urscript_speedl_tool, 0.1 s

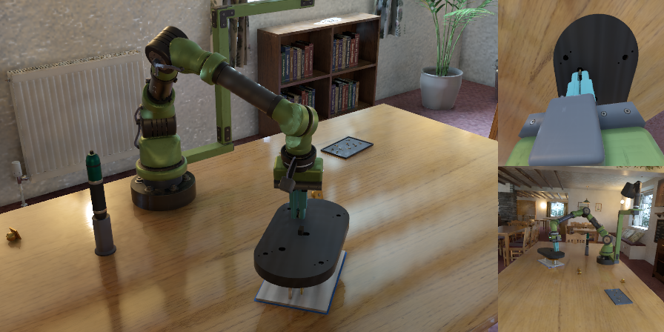R 92 597 1077, 3 98 19, 99 0 -14, 6. Camera 718, -1 42 91, 100 2 0

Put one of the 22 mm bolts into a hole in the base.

speedl(in_tool([-0.002, -0.005, 0.010, 0.00, 0.00, 0.00]), a=5)
rq_move(255)
